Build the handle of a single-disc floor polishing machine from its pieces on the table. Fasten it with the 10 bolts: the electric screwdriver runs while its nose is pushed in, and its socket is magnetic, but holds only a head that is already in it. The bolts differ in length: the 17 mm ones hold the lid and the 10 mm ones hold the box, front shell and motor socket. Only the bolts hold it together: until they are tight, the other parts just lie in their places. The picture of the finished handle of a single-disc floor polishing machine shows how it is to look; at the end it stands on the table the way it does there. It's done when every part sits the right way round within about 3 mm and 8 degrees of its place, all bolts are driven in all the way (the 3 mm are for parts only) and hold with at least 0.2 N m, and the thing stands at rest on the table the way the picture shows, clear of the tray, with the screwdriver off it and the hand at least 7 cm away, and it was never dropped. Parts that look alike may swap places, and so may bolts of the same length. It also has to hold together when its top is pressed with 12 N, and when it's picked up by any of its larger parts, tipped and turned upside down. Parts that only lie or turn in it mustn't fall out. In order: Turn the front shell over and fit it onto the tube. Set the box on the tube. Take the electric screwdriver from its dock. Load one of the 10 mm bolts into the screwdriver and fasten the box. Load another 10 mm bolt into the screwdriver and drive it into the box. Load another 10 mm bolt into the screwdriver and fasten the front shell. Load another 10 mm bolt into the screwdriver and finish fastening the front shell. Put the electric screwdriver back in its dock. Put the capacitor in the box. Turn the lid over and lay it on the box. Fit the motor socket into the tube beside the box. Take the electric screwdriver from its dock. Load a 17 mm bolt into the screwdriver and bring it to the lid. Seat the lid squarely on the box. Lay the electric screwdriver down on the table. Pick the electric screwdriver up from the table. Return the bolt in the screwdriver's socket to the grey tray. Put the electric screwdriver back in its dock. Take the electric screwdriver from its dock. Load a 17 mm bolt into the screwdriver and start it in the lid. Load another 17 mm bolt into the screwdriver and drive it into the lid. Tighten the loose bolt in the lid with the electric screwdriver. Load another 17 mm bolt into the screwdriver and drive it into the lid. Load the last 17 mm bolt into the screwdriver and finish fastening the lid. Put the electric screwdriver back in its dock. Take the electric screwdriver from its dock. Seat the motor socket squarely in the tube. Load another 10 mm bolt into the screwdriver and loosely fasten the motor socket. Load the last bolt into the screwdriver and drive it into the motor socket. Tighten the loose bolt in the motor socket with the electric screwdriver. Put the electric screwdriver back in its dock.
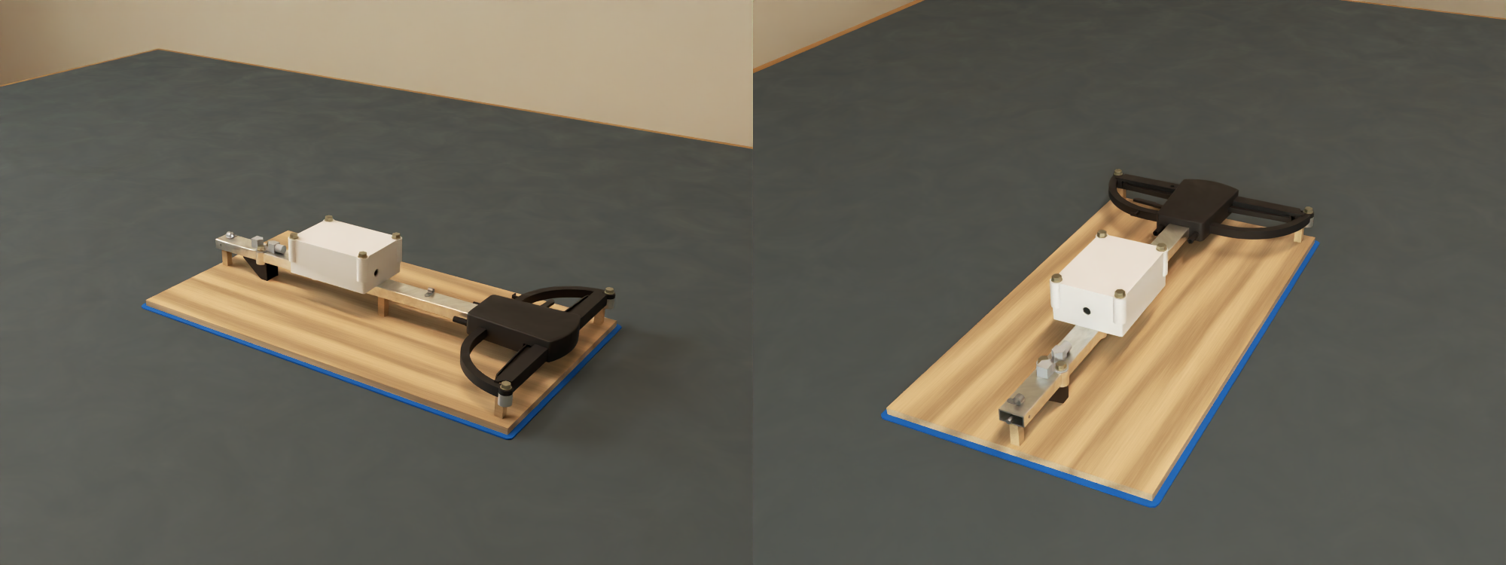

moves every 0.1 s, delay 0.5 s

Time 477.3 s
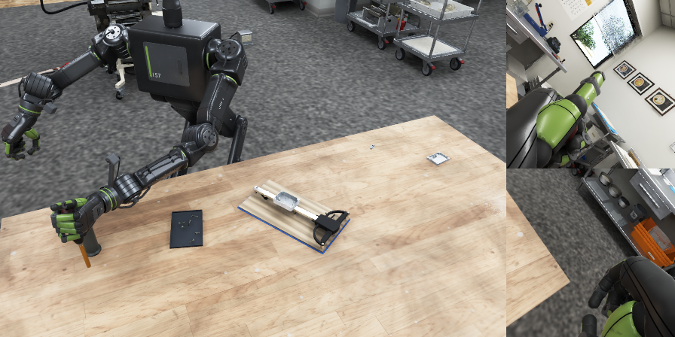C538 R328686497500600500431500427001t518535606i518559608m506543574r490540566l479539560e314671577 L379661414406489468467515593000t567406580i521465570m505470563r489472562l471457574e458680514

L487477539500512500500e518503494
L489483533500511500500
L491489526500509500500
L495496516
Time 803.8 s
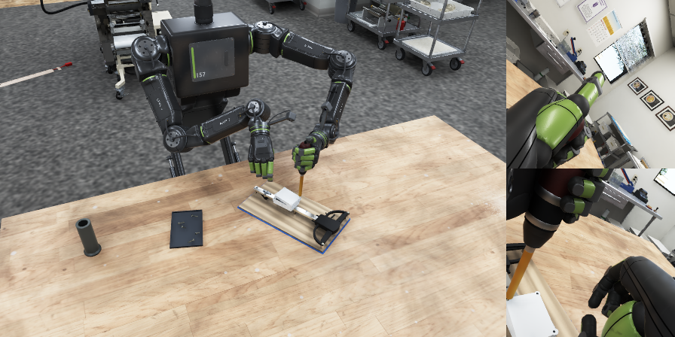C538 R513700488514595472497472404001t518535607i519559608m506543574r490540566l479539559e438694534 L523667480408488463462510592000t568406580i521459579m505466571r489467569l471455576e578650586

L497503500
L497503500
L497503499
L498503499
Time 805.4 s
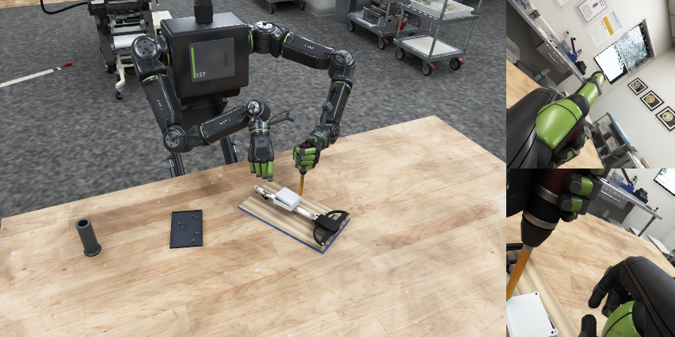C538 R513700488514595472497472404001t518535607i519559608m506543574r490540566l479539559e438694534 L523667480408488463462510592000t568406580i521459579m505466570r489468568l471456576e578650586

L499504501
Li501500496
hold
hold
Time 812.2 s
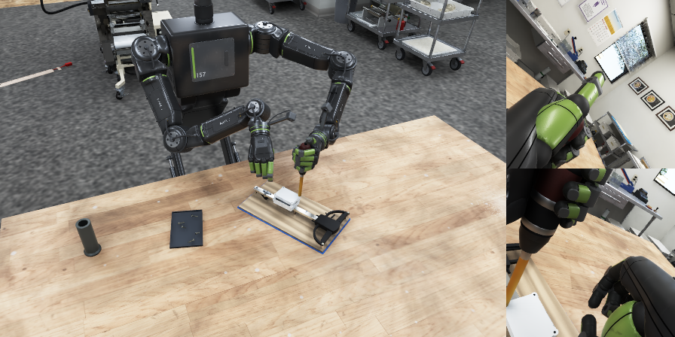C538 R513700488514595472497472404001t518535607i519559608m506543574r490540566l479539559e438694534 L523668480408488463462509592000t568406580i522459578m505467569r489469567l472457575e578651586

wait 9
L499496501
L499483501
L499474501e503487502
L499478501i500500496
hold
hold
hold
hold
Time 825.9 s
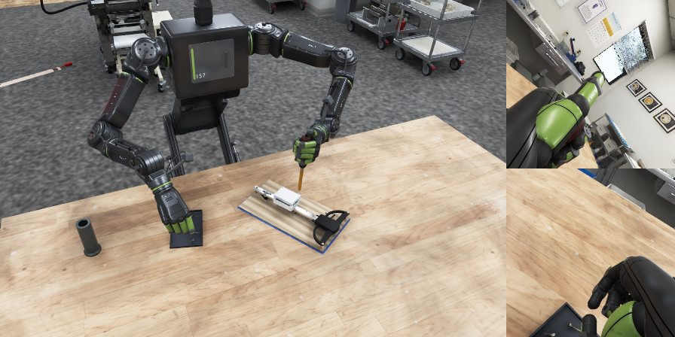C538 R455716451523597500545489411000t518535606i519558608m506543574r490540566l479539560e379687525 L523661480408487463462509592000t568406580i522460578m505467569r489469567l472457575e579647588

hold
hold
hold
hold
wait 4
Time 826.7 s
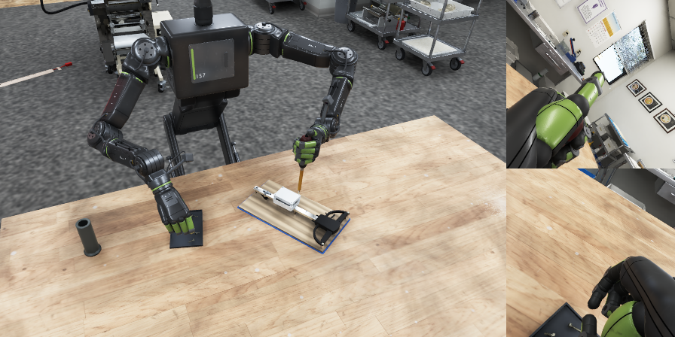C538 R455716451523597500545489411000t518535606i519558608m506543574r490540566l479539560e379687525 L523661480408487463462509592000t568406580i522460578m505467569r489469567l472457575e579647588

hold
Rt500500501i499501502
Rt500494508i498510510
Rt500479516i496527517
Rt501462516i496537513
Rt499462508i499532505
Rt499475501i501520499
Rt497489498
Rt498495499
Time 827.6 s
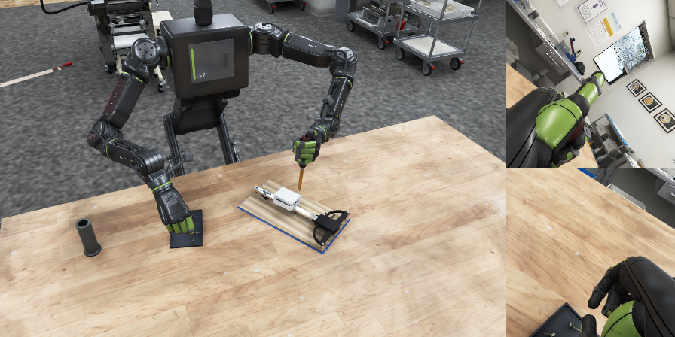C538 R455716451523597500545489411007t518532611i517565616m506543574r490540566l479539560e379687525 L523661480408487463462509592000t568406580i522460578m505467569r489469567l472457575e579647588

hold
hold
hold
hold
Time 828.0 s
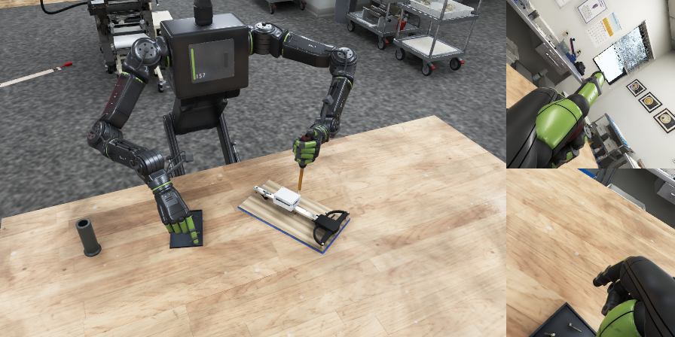C538 R455716451523597500545489411068t517491624i515604624m506543574r490540566l479539560e379687525 L523661480408487463462509592000t568406580i522460578m505467569r489469567l472457575e579647588

hold
hold
hold
Rt500502500i500499500
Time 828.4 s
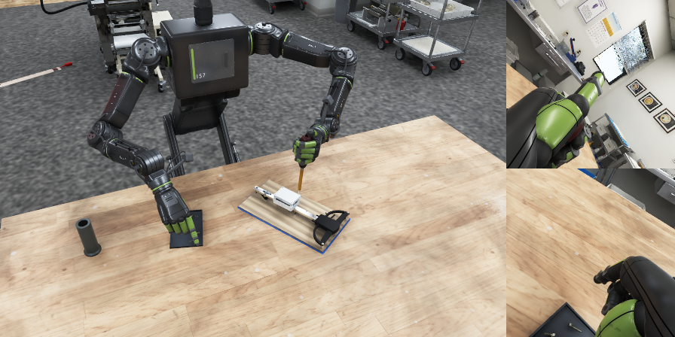C538 R455716451523597500545489411072t515487623i515605624m506543574r490540566l479539560e379687525 L523661480408487463462509592000t568406580i522460578m505467569r489469567l472457575e579647588

R504498503t500503501i500497501 L500496501
R511496507500498501500t500510503i500491503m500500498r500501498l500500498 L500491501
R523493513499496502500t500502501i500501500m500501500r500500501l501500500 L504486504
R535490519499494503500t500501500i500502499r500500501l500500501 L512483508
R544487523499493504500t500502499i500499499m500500501l500500501e526498489 L524485513
R549487525498492505500t500504500i500496500 L535487517
R551487526498492505500t500503501i500496501 L541490521
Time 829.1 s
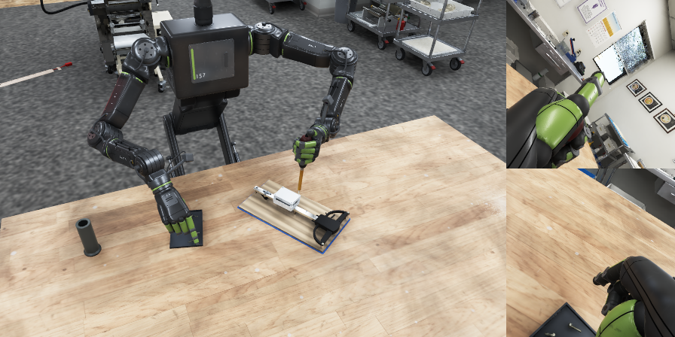C538 R456716452523597500545489412067t515490624i515600625m506543574r490540566l479539560e380687525 L523660480408487463462509592000t568406580i522460578m505467569r489469567l472457575e579647588

R551488525499492504500t500508501i500491501m500500498r500500497l500500498 L543492523e508485523
R549487524499492504500t500501500i499500500m500500501r500500499l501500500 L544493524
R548486525499492505500i500502499m500500501r500500501l501500500 L546493524
R547486526499492505500m500500501l500500501 L545494524m500499495
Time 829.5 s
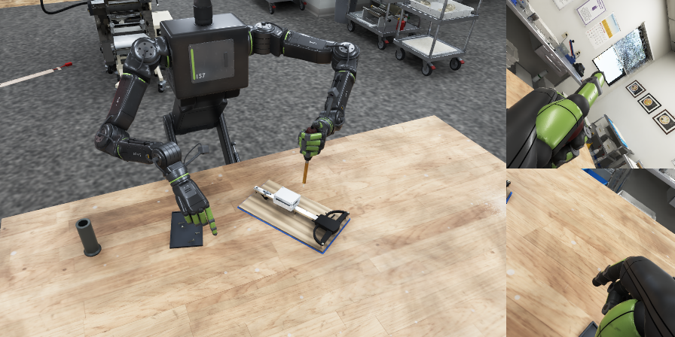C538 R471712459518598500554490416061t515495624i515598625m506544574r490540566l479539560e390687521 L530655484408487463461509592000t568406580i522460578m505467569r489469567l472457575e582641594

R547487525499492504500r500500501 L541493523
R547488524500492504500i500501500 L531494519
R547487523500492504500 L520495513r500499496
R542490521499492504500 L510496507e500496501
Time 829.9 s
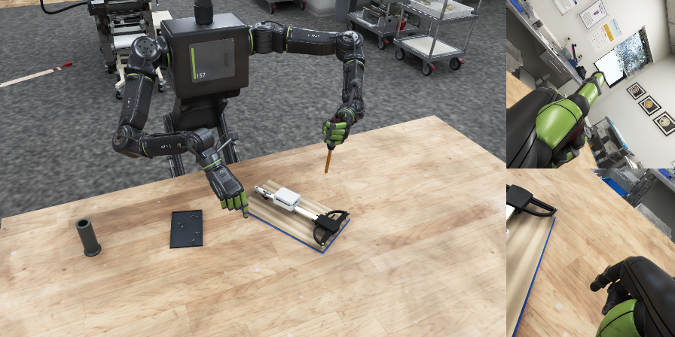C538 R493707470511599500564493424054t515500625i515593626m506543574r490540565l479539559e408685518 L550652494408487463461508592000t568406580i522460578m505467569r489469567l472457575e586636605

R534495518499494503500
R522500512500496502500
R511503507
R503503503
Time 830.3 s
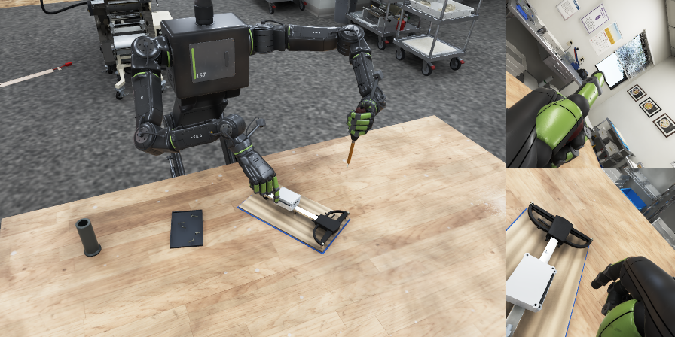C538 R514702481504600501573498432058t515497625i515596625m506543574r490540566l479539560e427679517 L566650502408487463462508592000t568406580i522460578m505467569r489469566l472457575e587635612

hold
R499499501
hold
hold
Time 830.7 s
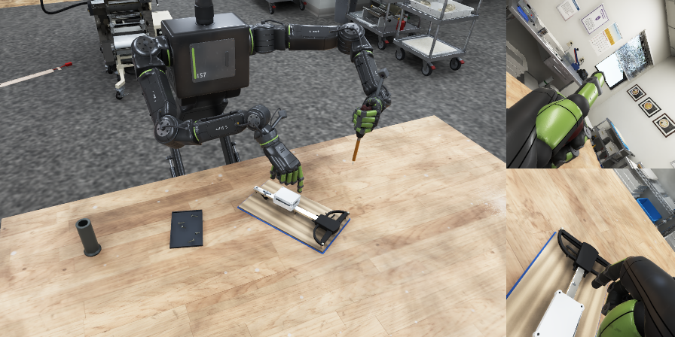C538 R527701487499600500579501438058t515497625i515596625m506543574r490540566l479539560e437676519 L568650503408487463462509592000t568406580i522460578m505467569r489469566l472457575e587634612

hold
hold
hold
hold
hold
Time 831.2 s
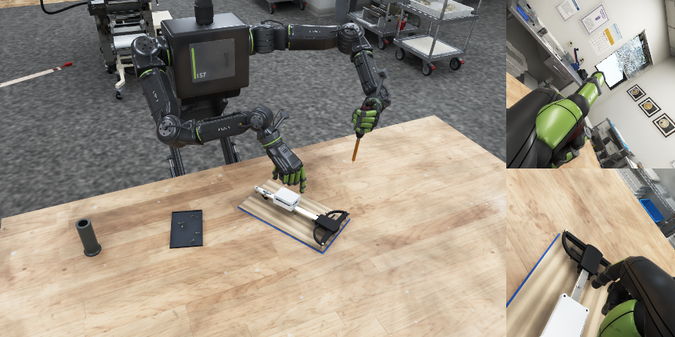C538 R528702488499600500578501438058t515497625i515596625m506543574r490540566l479539560e437676519 L568650503408487463462509592000t568406580i522460578m505467569r489469566l472457575e587634612

hold
hold
hold
hold
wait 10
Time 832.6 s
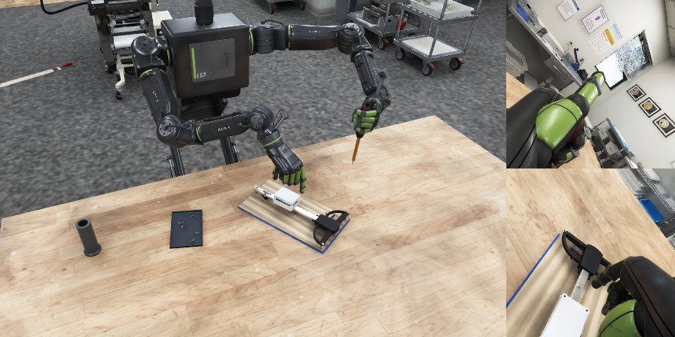C538 R527702488499600500578501438058t515497625i515596625m506543574r490540566l479539560e437676519 L568650503408487463462509592000t568406580i522460578m505467569r489469566l472457575e587634612

hold
Li500500496
hold
hold
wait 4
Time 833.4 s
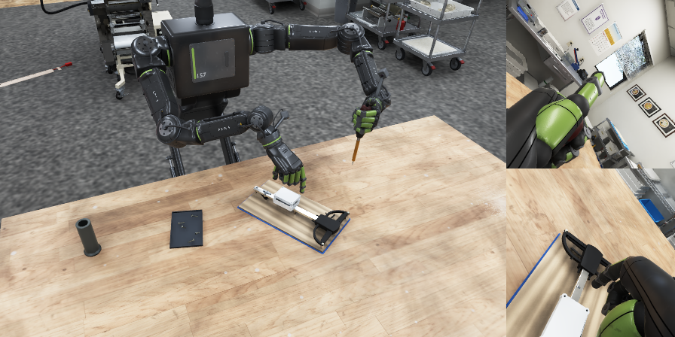C538 R528702488499600500578501438058t515497625i515596625m506543574r490540566l479539560e437676519 L568650503408487463462509592000t568406580i522460578m505467569r489469566l472457575e587634612

hold
hold
hold
hold
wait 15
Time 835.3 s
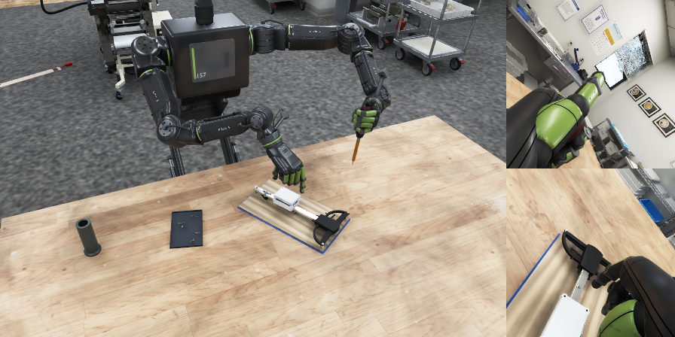C538 R528702488499600500578501438058t515497625i515596625m506543574r490540566l479539560e437676519 L568650503408487463462509592000t568406580i522460578m505467569r489469566l472457575e587634612

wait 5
R499503501
R499508500
R499515501
R498520501500499499500
R498521501
R498518500e498505501
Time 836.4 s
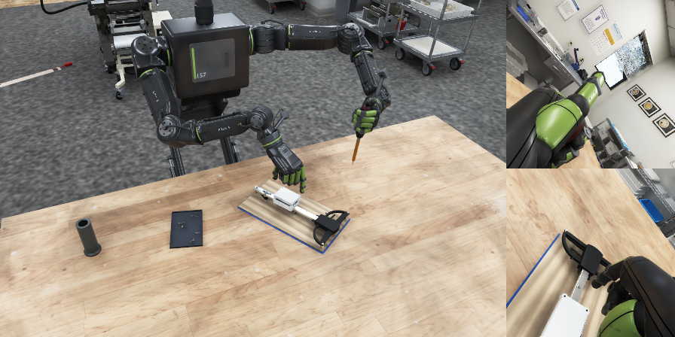C538 R528703488499600500578501438058t515497625i515596625m506543574r490540566l479539560e437677519 L568650503408487463462509592000t568406580i522460578m505467569r489469566l472457575e587634612

R499512501
R498506501
R499502502500500500500
hold
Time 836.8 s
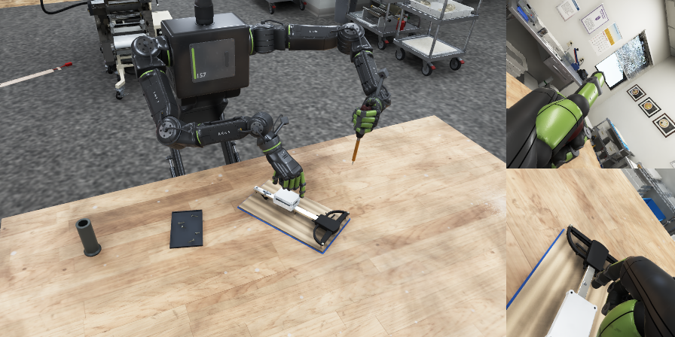C538 R527710488500600501579500439058t515497625i515596625m506543574r490540566l479539560e436680521 L568650503408487463462509592000t568406580i522460578m505467569r489469566l472457575e587634612

hold
Rt500501500i500497500
Rt500504500i500495500
Ri500495500
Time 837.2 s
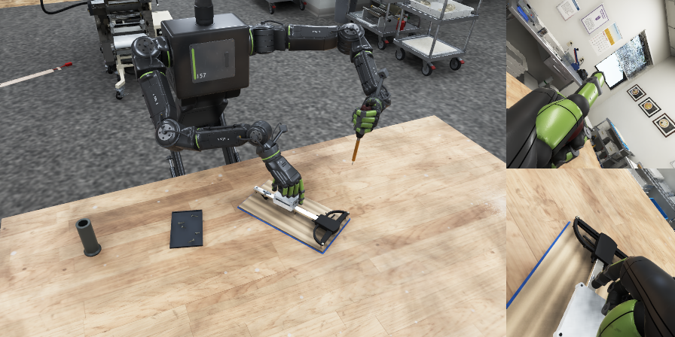C538 R527715488500600500579500439058t515497625i515596625m506543574r490540566l479539560e435681521 L568650503408487463462509592000t568406580i522460578m505467569r489469566l472457575e587635612

Rt500503500i500495500
Rt500503500i500495500
Rt500503500i500495500
Rt500503500i500499500
Rt500503500
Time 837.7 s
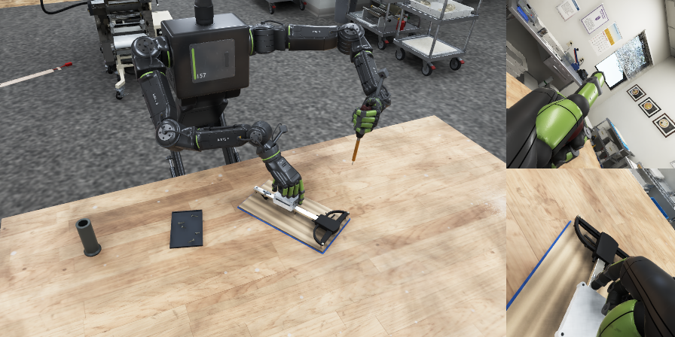C538 R527715488500600501579501439052t515501625i515592625m506543574r490540566l479539560e435681521 L568650503408487463462509592000t568406580i522460578m505467569r489469566l472457575e587635612

Rt500503500
Rt500503500
Rt500503500
Rt500503500
hold
Rt499500500i500497500
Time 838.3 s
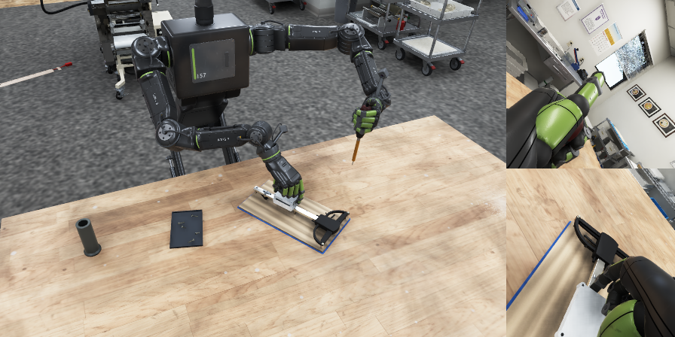C538 R528715488500600501579500439045t515506625i515589625m506543574r490540566l479539560e435681521 L568650503408487463462509592000t568406580i522460578m505467569r489469566l472457575e587635612

Rt500504500i500492500m500500498r500500498l500500499
R498497500t500509500i500488500m500500497r500500497l501500497
R498495500m500500497r500500497
R497490499t501510499m500500497r500500497l501501497
R497485497t501511499m500500497r500500497l501500497
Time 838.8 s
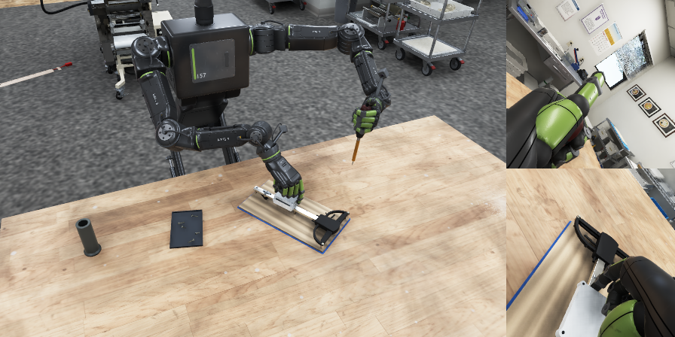C538 R528715488500600501579500439043t515508625i515589625m506543574r490540566l479539560e435681521 L568650503408487463462509592000t568406580i522460578m505467569r489469566l472457575e587635612

R492485492m500500497r500500497l500500498
R487490486t500510500i501490500m500500497r500500497l500500498
R486495484m500500497r500501497l500500498
R488497486m500500497l500501498
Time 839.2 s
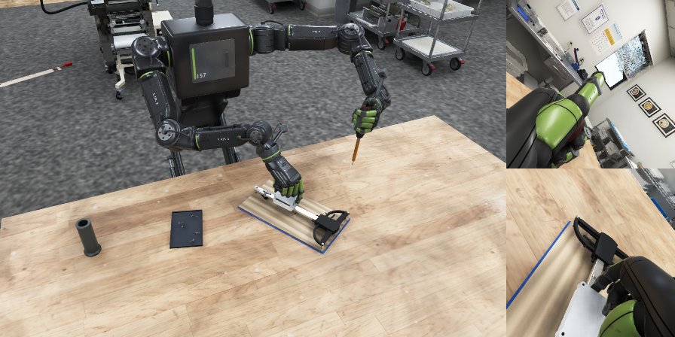C538 R527714488500600501579501439042t515508625i515586625m506544571r490540563l479539557e435681521 L568650503408487463462509592000t568406580i522460578m505467569r489469566l472457575e587635612

R493498493m500500497r500501498l500501498
hold
Rm500501498r500501498l500501499
hold
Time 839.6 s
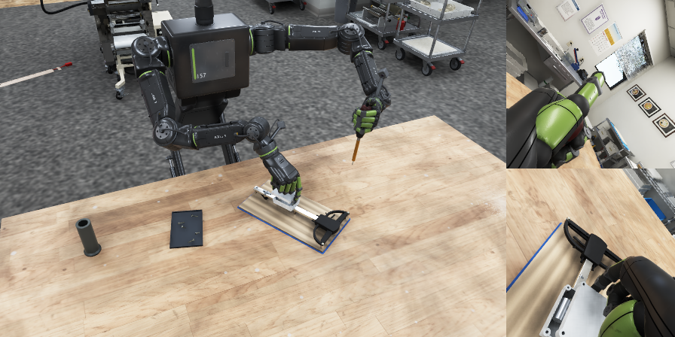C538 R523709482500600500579500438042t515508624i515586625m506544567r490540559l479539554e432679518 L568650503408487463462509592000t568406580i522460578m505467569r489469566l472457575e587635612

Rm500501499r499501499l500501499
R498499500r499502499
hold
hold
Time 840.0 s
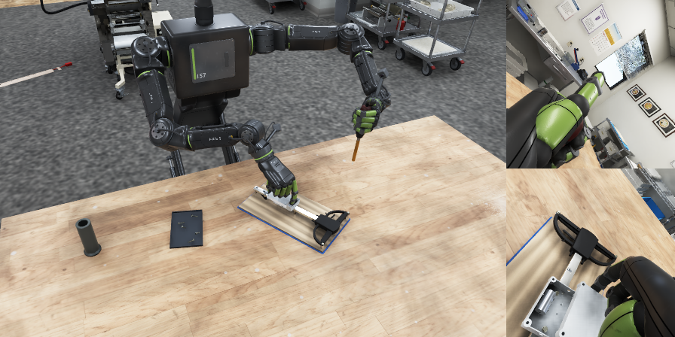C538 R522709480500600501579501439042t515508625i515586625m506544564r490541557l479541552e432678518 L568650503408487463462509592000t568406580i522460578m505467569r489469566l472457575e587635612

hold
hold
hold
hold
hold
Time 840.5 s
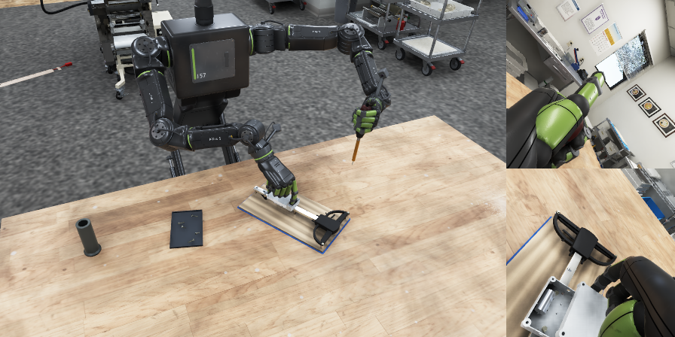C538 R522709480500600501579501439042t515508625i515586625m506545563r490543556l478542551e431678518 L568650503408487463462509592000t568406580i522460578m505467569r489469566l472457575e587635612

hold
hold
hold
hold
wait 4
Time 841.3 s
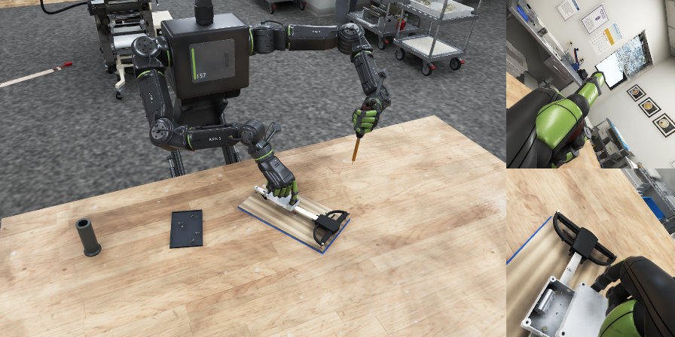C538 R522709480500600501579501439042t515508625i515586625m506545563r490543556l478542551e431678518 L568650503408487463462509592000t568406580i522460578m505467569r489469566l472457575e587635612

hold
hold
hold
hold
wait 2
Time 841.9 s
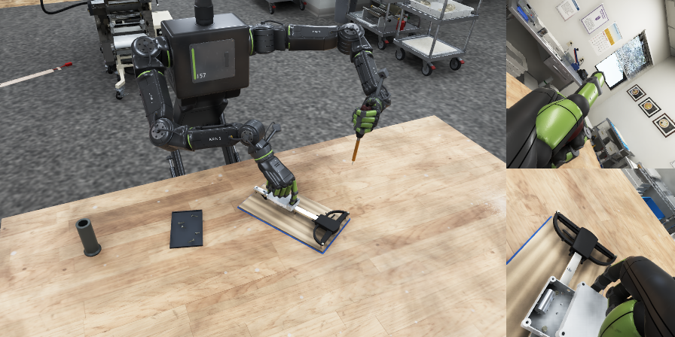C538 R522709480500600501579501439042t515508625i515586625m506545563r490543556l478542551e431678518 L568650503408487463462509592000t568406580i522460578m505467569r489469566l472457575e587635612

hold
hold
hold
hold
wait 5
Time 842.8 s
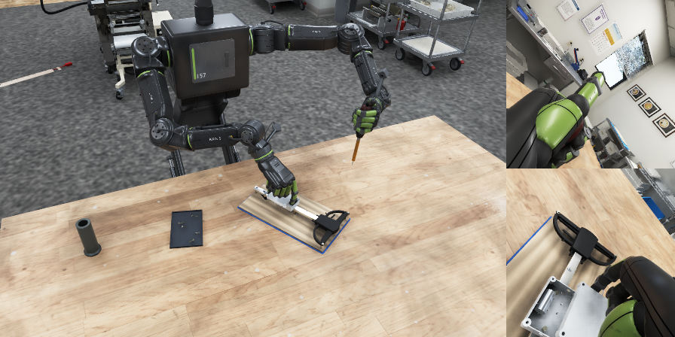C538 R522709480500600501579501439042t515508625i515586625m506545563r490543556l478542551e431678518 L568650503408487463462509592000t568406580i522460578m505467569r489469566l472457575e587635612

hold
hold
hold
hold
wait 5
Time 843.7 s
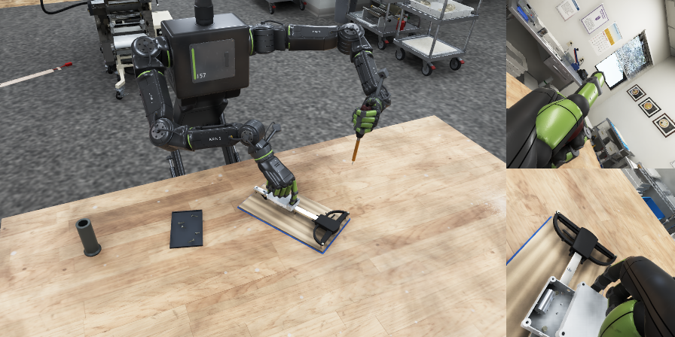C538 R522709480500600501579501439042t515508625i515586625m506545563r490543556l478542551e431678518 L568650503408487463462509592000t568406580i522460578m505467569r489469566l472457575e587635612

Rt501510500
hold
hold
hold
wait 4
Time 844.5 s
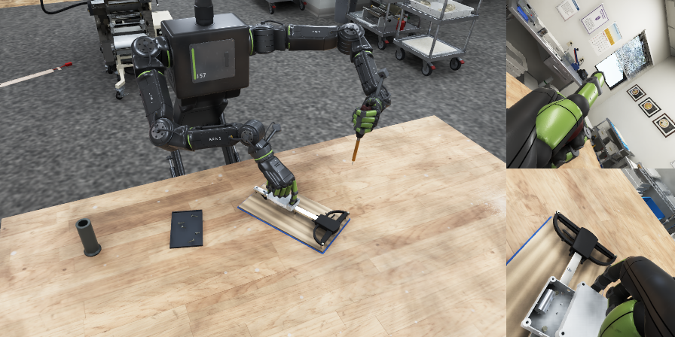C538 R522709480500600501579501439042t516508625i515586625m506545563r490543556l478542551e431678518 L568650503408487463462509592000t568406580i522460578m505467569r489469566l472457575e587635612

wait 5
R500498502
R503499505499500500500
R507500510
R511502514498499501500t500510500
R512503516
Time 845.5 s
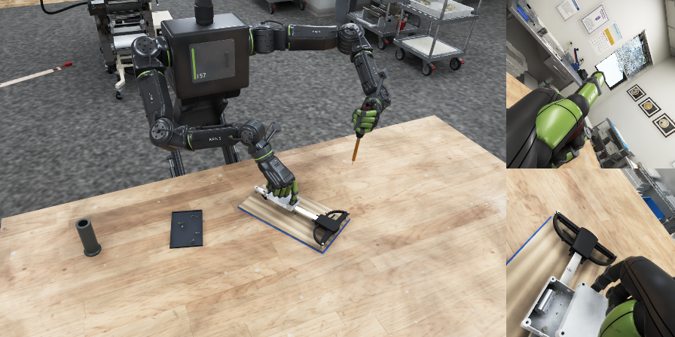C538 R522709480500600501579501439042t516508625i515586625m506545563r490543556l478542551e431678518 L568650503408487463462509592000t568406580i522460578m505467569r489469566l472457575e587635612

R508505511499499500500
R503507506
R499507502
R498504501
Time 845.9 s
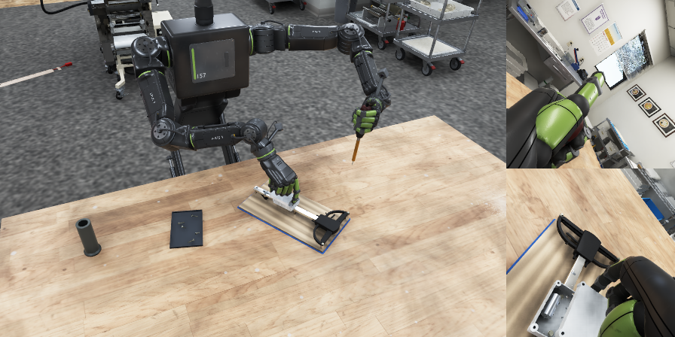C538 R525709484499600499579500439042t516508625i515586625m506545563r490543556l478542551e434679519 L568650503408487463462509592000t568406580i522460578m505467569r489469566l472457575e587635612

R498501500
hold
hold
hold
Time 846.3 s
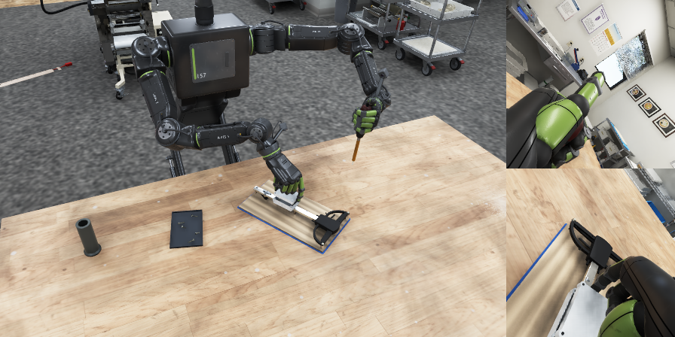C538 R527713487499600498580500440042t515508625i515586625m506545563r490543556l478542551e435680520 L568650503408487463462509592000t568406580i522460578m505467569r489469566l472457575e587635612

hold
hold
hold
hold
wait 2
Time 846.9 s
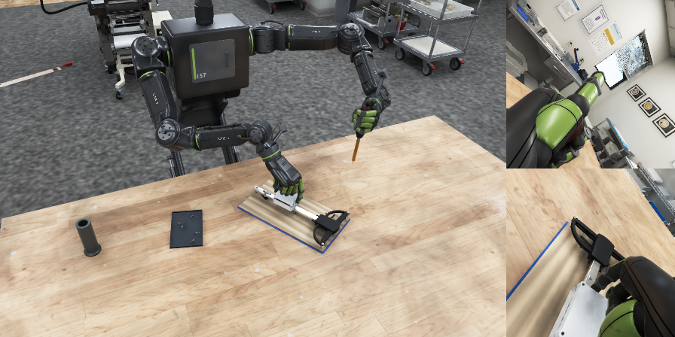C538 R527713486499600498580500440042t515508625i515586625m506545563r490543556l478542551e435681521 L568650503408487463462509592000t568406580i522460578m505467569r489469566l472457575e587635612

hold
hold
hold
hold
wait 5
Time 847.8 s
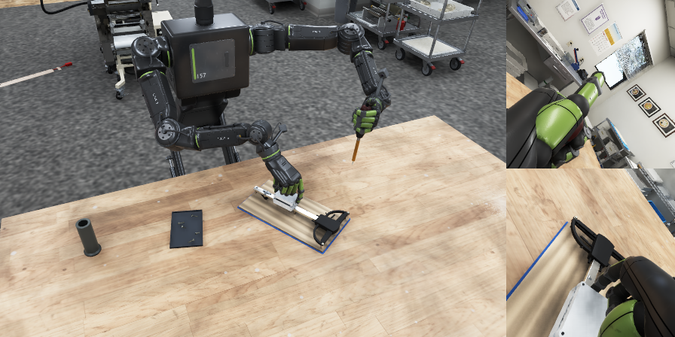C538 R527713486499600498580500440042t515508625i515586625m506545563r490543556l478542551e435681521 L568650503408487463462509592000t568406580i522460578m505467569r489469566l472457575e587635612

hold
hold
hold
hold
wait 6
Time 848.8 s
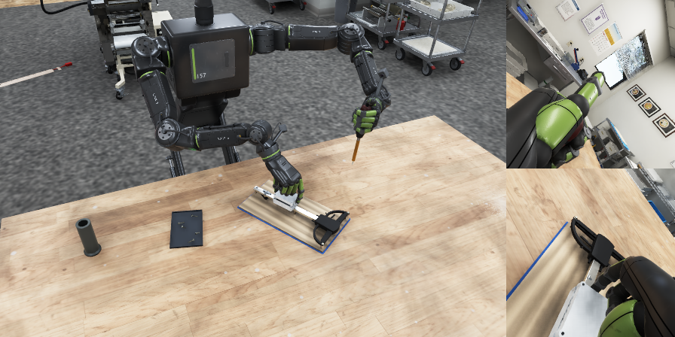C538 R527713486499600498580500440042t515508625i515586625m506545563r490543556l478542551e435681521 L568650503408487463462509592000t568406580i522460578m505467569r489469566l472457575e587635612

hold
hold
hold
hold
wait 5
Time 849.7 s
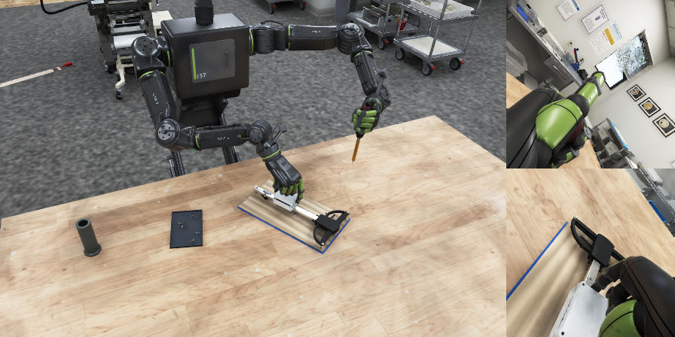C538 R527713486499600498580500440042t515508625i515586625m506545563r490543556l478542551e435681521 L568650503408487463462509592000t568406580i522460578m505467569r489469566l472457575e587635612

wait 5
Rt499510499
hold
hold
Rt501510500
hold
hold
hold
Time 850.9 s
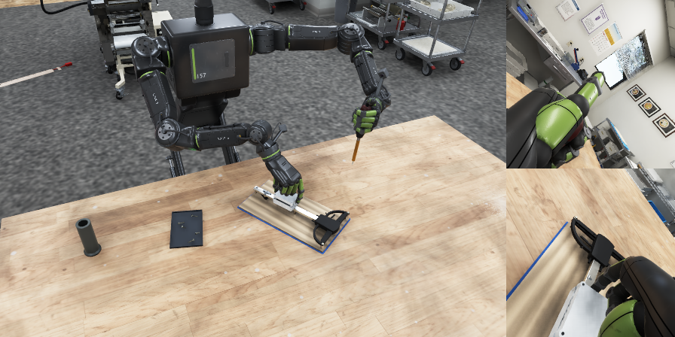C538 R527713486499600498580500440042t514508624i515586625m506545563r490543556l478542551e435681521 L568650503408487463462509592000t568406580i522460578m505467569r489469566l472457575e587635612

hold
hold
hold
hold
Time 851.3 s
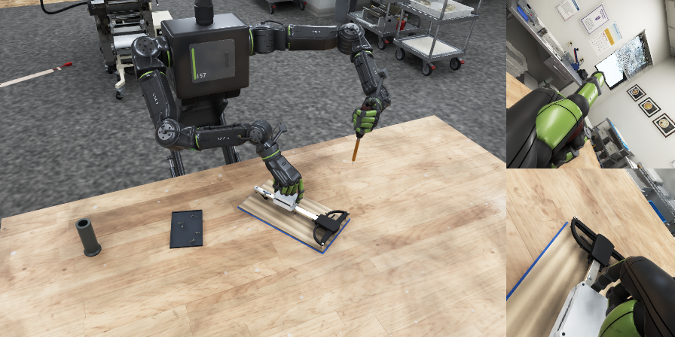C538 R527713486499600498580500440042t515508625i515586625m506545563r490543556l478542551e435681521 L568650503408487463462509592000t568406580i522460578m505467569r489469566l472457575e587635612

R499499501
R499501501499500501500
R498503501
hold
R498501500
R499501500
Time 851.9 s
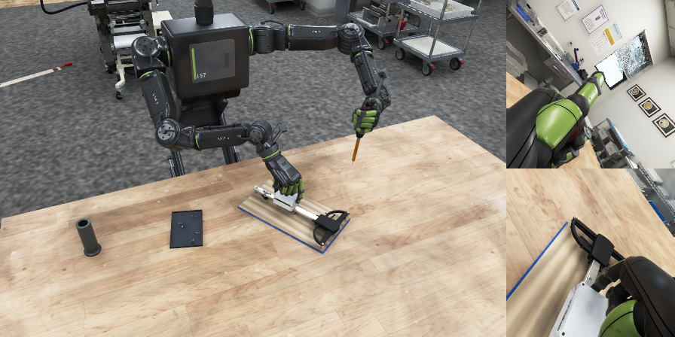C538 R527713486499600498580500440042t515508625i515586625m506545563r490543556l478542551e435681521 L568650503408487463462509592000t568406580i522460578m505467569r489469566l472457575e587635612

R499501500
Rt501511500i500490500 Ll500501497
Rt501510499i501489499 Lt494497499i500501496m500499495
Li500501497m500500496r500500497
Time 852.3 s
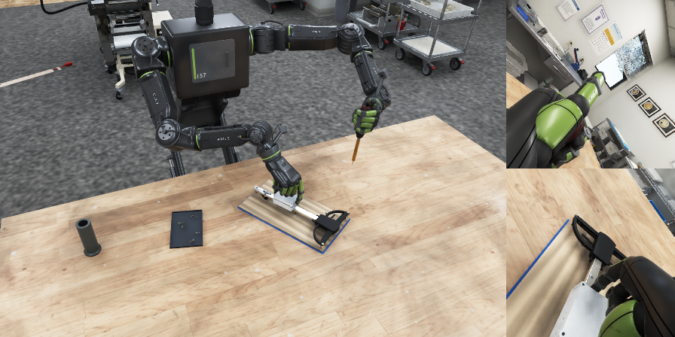C538 R527714486498600497580500440042t515508625i515586625m506545563r490543556l478542551e435681521 L568650503408487463462509592000t568406580i522460578m505467569r489469566l472457575e587635612

Rt500509499 Lt495498499m500499495
Lt494497499i500501497m500499496
Rt500511499i500489499 Li500500497m500499497r500500497
Lt496498499i500500497m500499497r500500497l500501498
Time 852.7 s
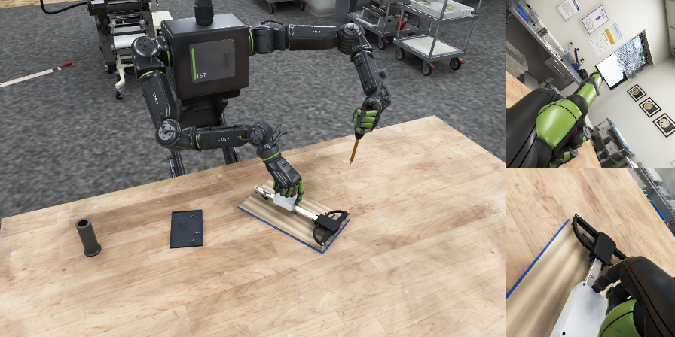C538 R527715486498600497580500440038t515511625i515583625m506545563r490544555l478542551e435681521 L568650503408487463462509592000t564404580i522460575m505467567r489469566l471456575e587635612

Li500500497m500499497
Li500500497m500499497r500500497
Lt499500500i500500497m500499497
Li500500497m500499497r500500497
